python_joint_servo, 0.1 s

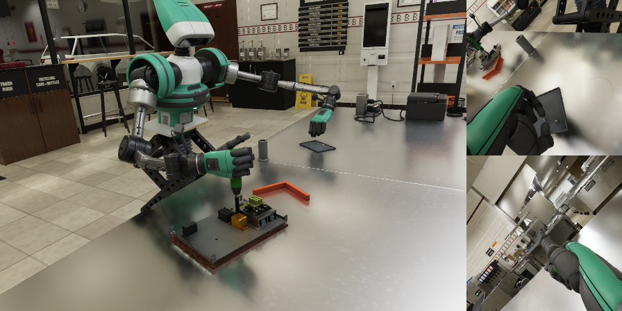R joints 20 35 17 78 118 -44 3, 614 -404 202, 49 87 4, 86 -49 13, 0, tips 66 95 80, 22 45 77, 5 43 76, -11 41 74, -29 45 75. L joints 76 41 -67 44 108 -95 -110, 554 326 30, 0 0 -100, 33 94 0, 3, tips 17 -34 107, 18 -61 108, 7 -43 75, -10 -41 66, -21 -39 60. Torso joints 209. Base. Camera 1034 -1159 484, -51 80 -32, 85 52 -6
right.servo_j([0.352, 0.603, 0.294, 1.368, 2.054, -0.766, 0.058])
right.gripper.move(0.000)
right.move_thumb(0.066, 0.095, 0.080)
right.move_index(0.022, 0.045, 0.077)
right.move_middle(0.005, 0.043, 0.076)
right.move_ring(-0.011, 0.041, 0.074)
right.move_little(-0.029, 0.045, 0.075)
left.servo_j([1.325, 0.717, -1.170, 0.762, 1.880, -1.658, -1.921])
left.gripper.move(0.003)
left.move_thumb(0.017, -0.034, 0.107)
left.move_index(0.018, -0.061, 0.108)
left.move_middle(0.007, -0.043, 0.075)
left.move_ring(-0.010, -0.041, 0.066)
left.move_little(-0.021, -0.039, 0.060)
torso.move(0.209)
base.move(0.000, 0.000, 0.000)

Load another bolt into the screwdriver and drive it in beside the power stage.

right.servo_j([0.356, 0.589, 0.295, 1.354, 2.062, -0.771, 0.049])
right.move_thumb(0.064, 0.095, 0.080)
right.move_index(0.022, 0.046, 0.074)
right.move_middle(0.005, 0.045, 0.073)
right.move_ring(-0.011, 0.041, 0.072)
right.move_little(-0.029, 0.045, 0.074)
left.servo_j([1.328, 0.713, -1.171, 0.756, 1.878, -1.659, -1.922])
left.move_thumb(0.017, -0.034, 0.106)
left.move_index(0.018, -0.060, 0.108)
left.move_little(-0.021, -0.038, 0.059)
